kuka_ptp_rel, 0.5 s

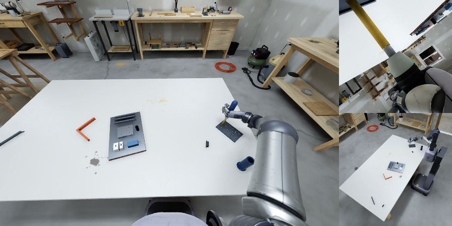R joints 94 33 -14 49 -79 82 -49, 632 -365 902, 99 9 -8, -11 98 -17, 0, tips 14 55 98, 17 60 105, 4 32 102, -10 46 102. Torso joints 767. Base. Head 0 50. Camera 128 -2 1436, 65 0 -76, 0 -100 0

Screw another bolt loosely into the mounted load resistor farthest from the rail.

PTP_REL {A1 11.10, A2 -0.33, A3 1.24, A4 21.02, A5 12.89, A6 -12.74, A7 -14.50}
SET_thumb({thumb_x -0.9, thumb_y -0.6, thumb_z -0.2})
SET_ring({ring_x 0.0, ring_y -2.1, ring_z -0.5})
